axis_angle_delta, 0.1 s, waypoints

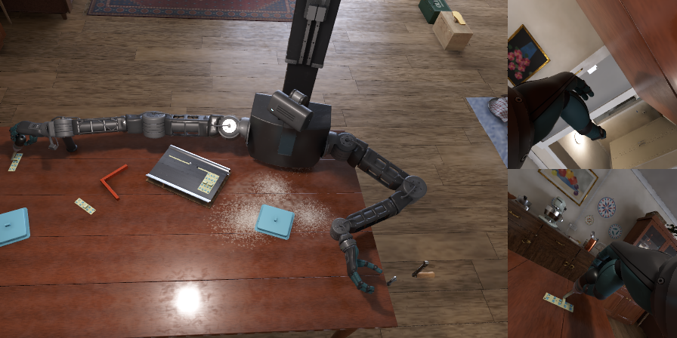R 252 -1097 151, 5 -61 -79, 8 -78 62, 27, tips 17 27 124, 21 69 125, 5 69 124, -12 66 122. L 577 390 114, 42 91 0, -91 42 0, 75, tips 15 -2 125, 21 -92 126, 4 -92 125, -12 -92 122. Base. Camera 1141 -77 1419, -60 -2 -80, -15 99 8

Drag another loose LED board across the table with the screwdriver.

right position: -0.1 -0.2 2.0; rotation: -0.86 0.51 0.04 0.9; gripper: 1.3; thumb: 0.3 3.4 -1.4; index: -0.2 -2.5 -1.0; middle: 0.0 -0.8 -0.3; ring: 0.0 0.1 0.0
left position: 0.0 0.0 0.0; rotation: -0.98 -0.20 -0.07 0.7; gripper: 7.5; thumb: 0.0 0.0 0.0; index: 0.0 0.0 0.0; middle: 0.0 0.0 0.0; ring: 0.0 0.0 0.0
base: 0.0 0.0 0.0
